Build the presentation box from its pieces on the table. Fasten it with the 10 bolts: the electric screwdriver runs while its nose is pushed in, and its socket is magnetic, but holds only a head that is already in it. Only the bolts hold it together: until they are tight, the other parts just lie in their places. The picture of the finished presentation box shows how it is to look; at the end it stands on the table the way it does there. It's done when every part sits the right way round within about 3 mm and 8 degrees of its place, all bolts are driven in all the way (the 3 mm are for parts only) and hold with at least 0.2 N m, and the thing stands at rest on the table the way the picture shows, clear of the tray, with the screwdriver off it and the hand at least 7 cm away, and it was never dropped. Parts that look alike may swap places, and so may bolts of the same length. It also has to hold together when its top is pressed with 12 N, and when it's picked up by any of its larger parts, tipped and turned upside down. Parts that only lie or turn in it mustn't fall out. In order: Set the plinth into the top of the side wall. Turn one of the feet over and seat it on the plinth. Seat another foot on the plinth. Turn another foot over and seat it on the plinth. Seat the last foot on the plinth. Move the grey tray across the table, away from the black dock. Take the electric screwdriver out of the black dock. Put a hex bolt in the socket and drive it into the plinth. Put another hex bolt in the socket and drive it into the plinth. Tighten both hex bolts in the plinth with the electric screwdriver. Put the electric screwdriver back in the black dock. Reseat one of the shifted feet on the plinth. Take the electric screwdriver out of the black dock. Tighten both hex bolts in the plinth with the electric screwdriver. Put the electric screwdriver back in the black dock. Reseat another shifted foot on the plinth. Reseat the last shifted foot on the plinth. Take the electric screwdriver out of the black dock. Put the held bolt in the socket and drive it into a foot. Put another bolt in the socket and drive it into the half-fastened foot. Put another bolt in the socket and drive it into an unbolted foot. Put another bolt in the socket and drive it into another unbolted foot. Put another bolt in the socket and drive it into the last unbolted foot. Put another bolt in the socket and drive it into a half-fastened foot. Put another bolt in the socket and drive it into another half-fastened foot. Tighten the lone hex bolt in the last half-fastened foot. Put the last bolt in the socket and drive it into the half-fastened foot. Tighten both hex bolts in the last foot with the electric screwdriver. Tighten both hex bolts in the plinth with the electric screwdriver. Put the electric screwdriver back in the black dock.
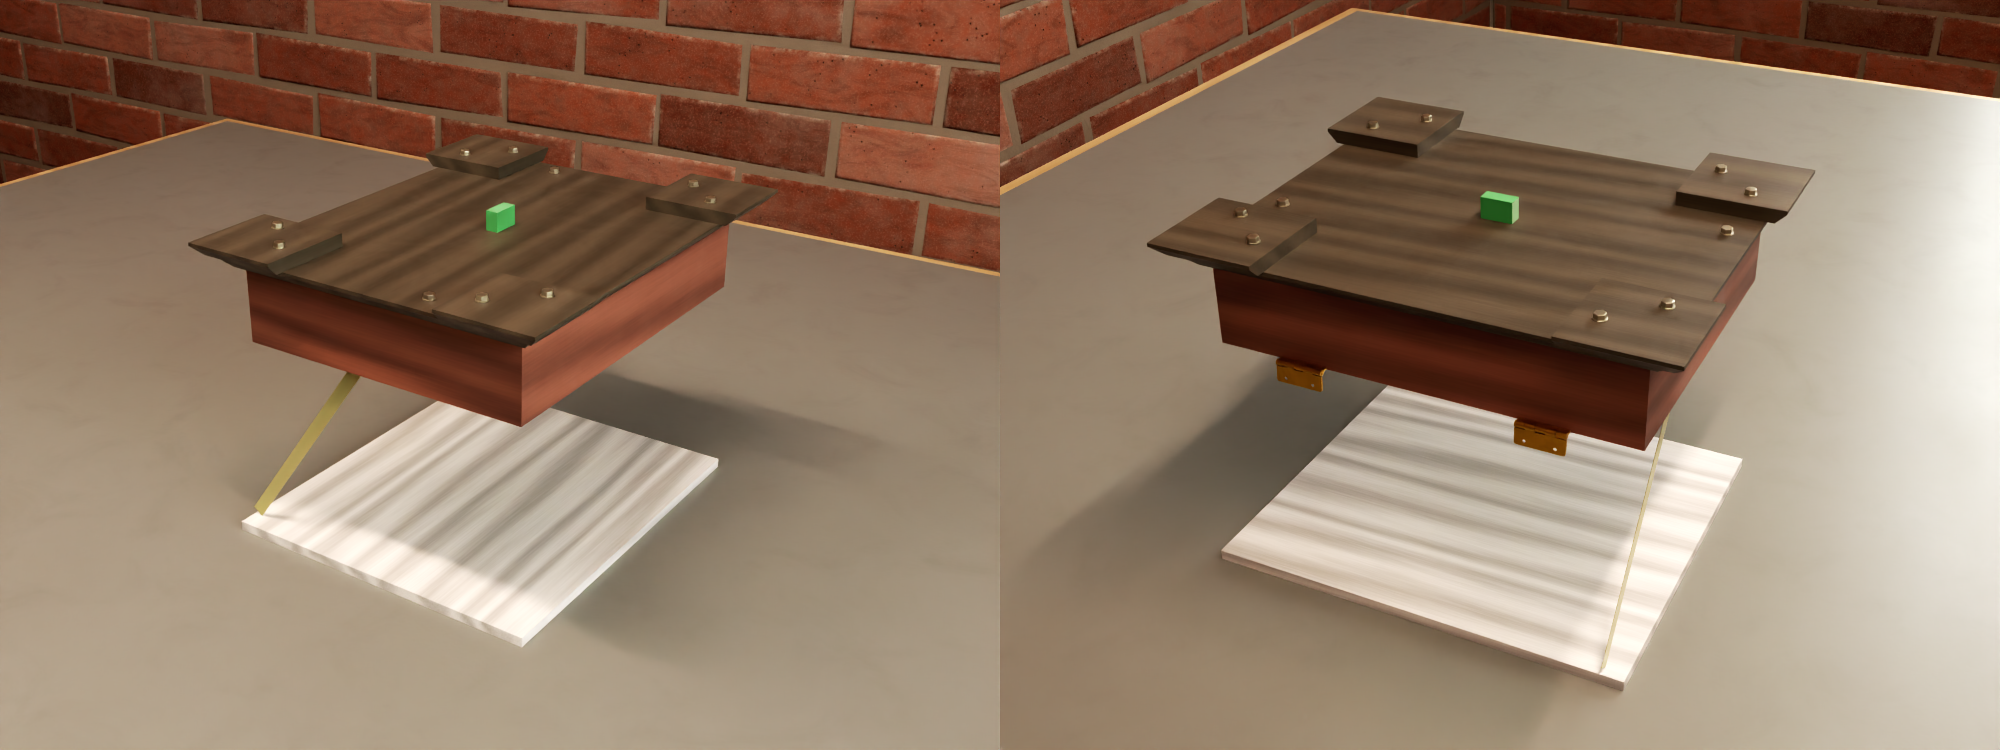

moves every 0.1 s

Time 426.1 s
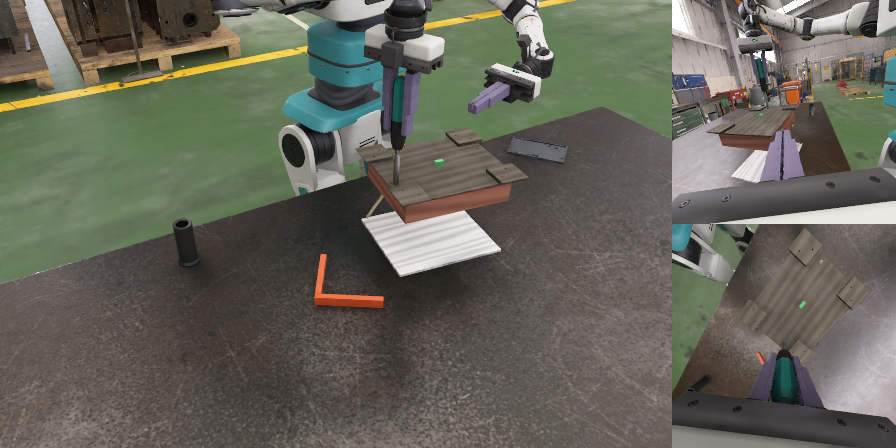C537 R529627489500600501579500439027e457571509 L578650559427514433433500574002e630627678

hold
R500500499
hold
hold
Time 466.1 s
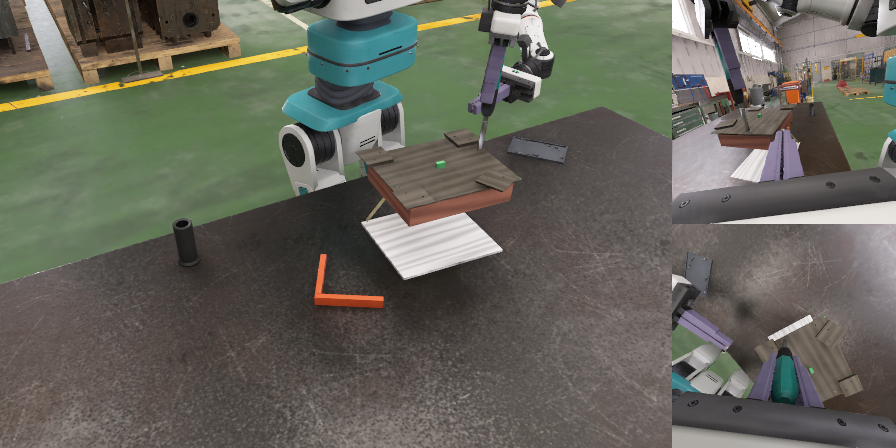C537 R575627523493600502476500403027e505558518 L578650559427514433433500574002e630627678

hold
hold
hold
hold
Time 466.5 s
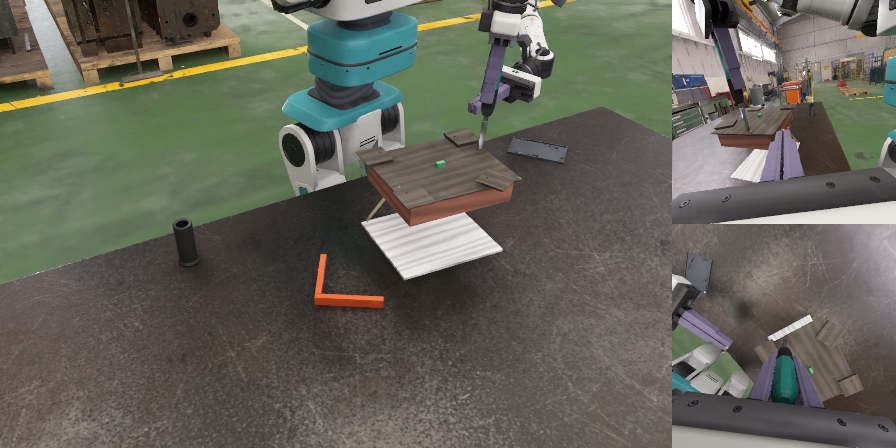C537 R575627523493600502476500403027e505558518 L578650559427514433433500574002e630627678

hold
hold
hold
hold
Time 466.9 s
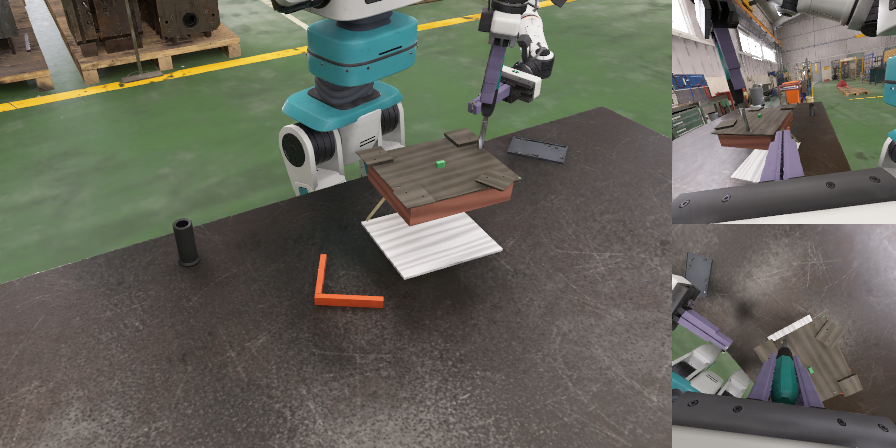C537 R575627523493600502476500403027e505558518 L578650559427514433433500574002e630627678

hold
hold
hold
hold
